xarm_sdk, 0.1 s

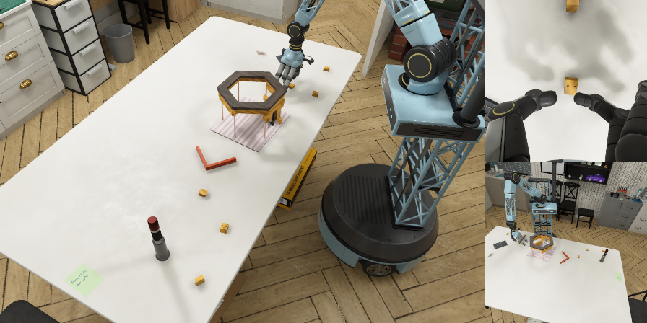R 550 -308 32, 3 4 -100, 47 88 4, 28, tips 0 -28 158, 30 125 157, 0 23 160, -30 122 159. Base. Camera 581 1306 1154, 9 -67 -73, -99 -13 0
arm.set_servo_cartesian([549.5, -307.9, 31.6, 177.5, 0.4, 151.8])
arm.set_gripper_position(154)
arm.move_thumb(0.0, -27.6, 158.1)
arm.move_index(30.3, 124.5, 157.0)
arm.move_middle(0.0, 23.3, 160.3)
arm.move_ring(-30.3, 122.4, 159.1)
base.move(0.0, 0.0, 0.0)

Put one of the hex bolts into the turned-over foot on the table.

arm.set_servo_cartesian([557.7, -350.0, 52.6, 177.5, 0.4, 162.5])
arm.set_gripper_position(77)
arm.move_thumb(0.0, -17.5, 158.1)
arm.move_index(30.3, 124.5, 157.1)
arm.move_middle(0.0, 18.7, 160.2)
arm.move_ring(-30.3, 125.4, 156.2)
